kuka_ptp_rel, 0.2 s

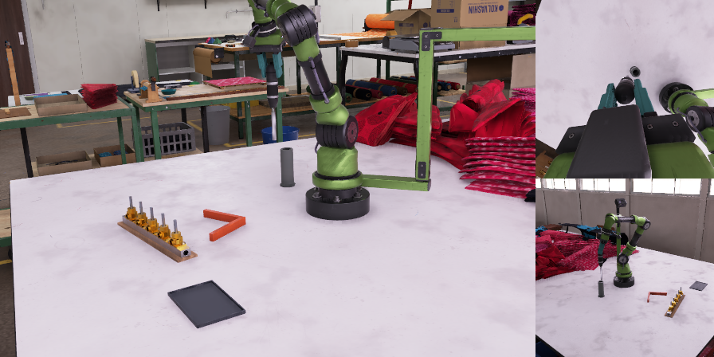R joints 12 33 -131 105 -16 98 4, -168 -239 345, -33 -1 -95, -3 100 0, 33. Camera 1451 399 540, -89 -36 -29, -37 93 -4

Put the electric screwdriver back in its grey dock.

PTP_REL {A1 0.40, A2 1.87, A3 -3.16, A4 2.51, A5 -0.55, A6 0.45, A7 0.47}
GRIP(0.0)
